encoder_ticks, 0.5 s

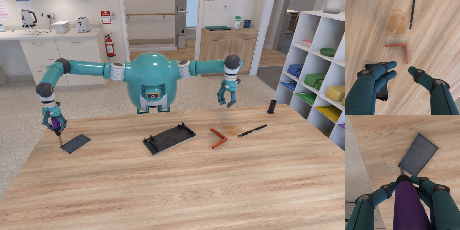R joints 119 106 -94 87 102 -86 -80, 473 -550 908, 1 -6 -100, 8 100 -6, 24, tips 0 -19 143, 12 23 146, -12 21 146. L joints 112 86 -57 87 -79 111 54, 521 379 1023, 0 0 -100, 91 41 0, 24, tips 0 21 145, 12 -20 147, -12 -20 147. Torso joints 369. Base. Camera 1442 -44 1586, -83 12 -55, 14 99 0
3399,3254,979,3043,3207,1070,1142,24,0,-19,143,12,23,146,-12,21,146,3324,3028,1394,3034,1153,3311,2666,24,0,21,145,12,-20,147,-12,-20,147,369,0,0,2048

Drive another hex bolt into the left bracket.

3463,3057,890,3105,3049,927,1102,9,0,7,130,12,-2,137,-12,-1,137,3322,3029,1394,3035,1153,3310,2665,24,0,22,145,12,-20,146,-12,-21,147,370,0,0,2048
